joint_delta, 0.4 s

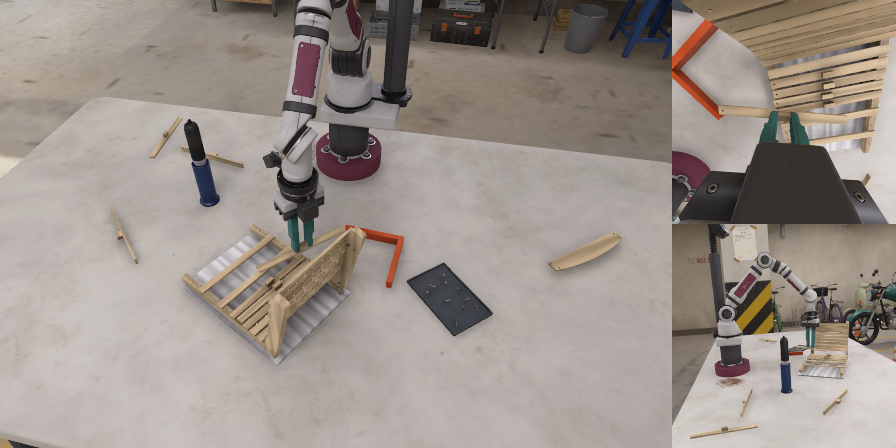R joints 1 34 102 -16 53 -59, 399 -12 98, -4 -3 -100, 71 -70 -1, 17. Camera 993 191 765, -69 -16 -70, -22 98 -1

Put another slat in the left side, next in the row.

R585599375522501248496
